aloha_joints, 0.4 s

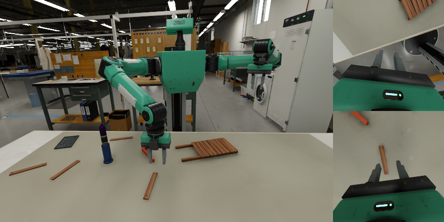R joints 96 35 -120 71 -76 67 -128, 711 -304 103, -1 0 -100, 36 93 0, 46. L joints 93 60 -77 116 98 -104 8, 505 303 323, 0 1 -100, -74 -67 0, 32. Torso joints 631. Base. Camera 1267 -375 515, -92 19 -33, 22 98 -4
[1.621, 1.054, -1.344, 2.017, 1.706, -1.807, 0.143, 0.30, 1.677, 0.614, -2.097, 1.237, -1.318, 1.169, -2.228, 0.42, 0.631, 0.000, 0.000, 0.000]

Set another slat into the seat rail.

[1.594, 1.054, -1.320, 2.020, 1.695, -1.812, 0.144, 0.30, 1.611, 0.610, -2.087, 1.123, -1.315, 1.145, -2.283, 0.42, 0.634, 0.000, 0.000, 0.000]
